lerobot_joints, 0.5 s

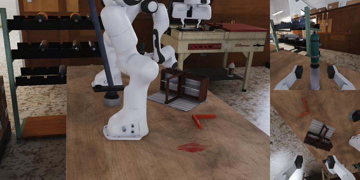R joints 22 -29 8 124 4 85 -32, 400 -149 489, 1 0 -100, -87 50 -1, 52. L joints -6 33 -3 131 -72 105 -17, 400 624 166, -49 86 18, 87 49 0, 52. Camera -231 -1581 674, 22 91 -34, 98 -22 3
{"right_j1.pos": 22.0, "right_j2.pos": -28.8, "right_j3.pos": 7.7, "right_j4.pos": 124.1, "right_j5.pos": 3.5, "right_j6.pos": 84.5, "right_j7.pos": -31.6, "right_grip.pos": 66, "left_j1.pos": -5.8, "left_j2.pos": 32.6, "left_j3.pos": -2.6, "left_j4.pos": 130.5, "left_j5.pos": -71.8, "left_j6.pos": 104.5, "left_j7.pos": -16.7, "left_grip.pos": 66}

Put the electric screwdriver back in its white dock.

{"done": true}
